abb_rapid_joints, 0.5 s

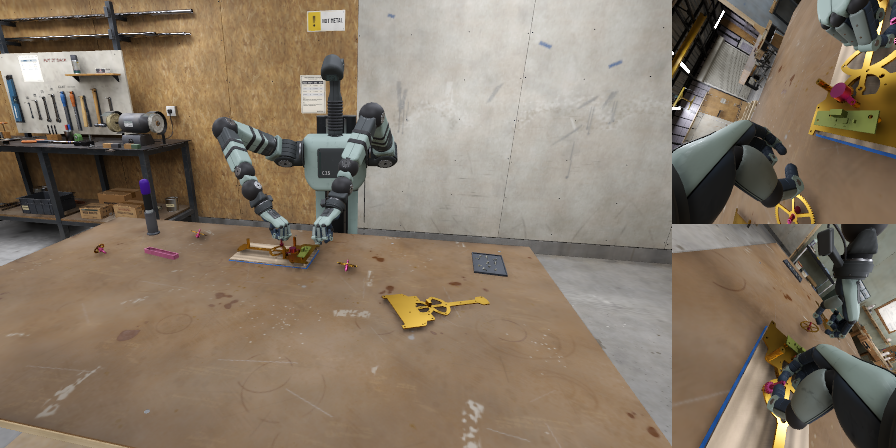R joints 128 43 28 109 11 -17 -85, 485 -176 40, -1 2 -100, 45 89 2, 0, tips 15 30 90, 16 45 92, 5 37 58, -8 34 52. L joints 132 -13 21 94 4 8 -20, 585 -21 70, 21 6 -98, -79 59 -13, 8, tips 15 -25 91, 15 -54 92, 5 -36 62, -8 -34 55. Torso joints 607. Base. Camera 1648 56 526, -94 -3 -34, -3 100 0
T_ROB_R: MoveAbsJ [128.2,43.1,27.8,108.7,10.6,-17.0,-85.4], vmax, fine, tool0;
T_ROB_R: g_MoveTo 0.0;
T_ROB_R: Set_thumb [14.6,29.9,90.3];
T_ROB_R: Set_index [16.0,45.1,91.6];
T_ROB_R: Set_middle [5.2,36.6,57.7];
T_ROB_R: Set_ring [-8.3,33.7,52.1];
T_ROB_L: MoveAbsJ [131.8,-12.6,21.1,93.9,3.9,8.4,-20.4], vmax, fine, tool0;
T_ROB_L: g_MoveTo 8.0;
T_ROB_L: Set_thumb [14.6,-24.8,90.6];
T_ROB_L: Set_index [14.5,-54.3,91.9];
T_ROB_L: Set_middle [5.2,-36.4,61.9];
T_ROB_L: Set_ring [-8.2,-33.6,55.5];
Set_torso [606.6];
Set_base [0.0,0.0,0.0];

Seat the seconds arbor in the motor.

T_ROB_R: MoveAbsJ [128.5,42.8,27.8,108.9,10.9,-16.8,-85.2], vmax, fine, tool0;
T_ROB_R: g_MoveTo 0.2;
T_ROB_R: Set_thumb [15.3,32.2,89.2];
T_ROB_R: Set_index [16.5,42.6,89.8];
T_ROB_R: Set_middle [5.2,36.6,56.6];
T_ROB_R: Set_ring [-8.3,35.5,49.6];
T_ROB_L: g_MoveTo 8.5;
T_ROB_L: Set_thumb [14.3,-24.1,90.6];
T_ROB_L: Set_index [15.2,-53.5,91.9];
T_ROB_L: Set_middle [5.2,-36.5,62.1];
T_ROB_L: Set_ring [-8.2,-33.6,55.6];
